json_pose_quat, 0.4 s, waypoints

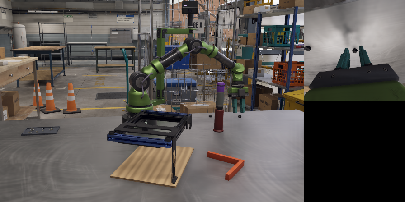R 335 423 35, 16 -15 -98, 69 72 0, 30. Camera 859 -1052 431, -58 78 -22, 80 60 0
{"arm": {"position": [0.335, 0.423, 0.035], "rotation": [0.101, 0.371, 0.922, -0.040], "gripper": 0.030}}

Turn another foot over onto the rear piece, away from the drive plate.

{"arm": {"position": [0.342, 0.427, 0.035], "rotation": [0.088, 0.565, 0.818, -0.059]}}
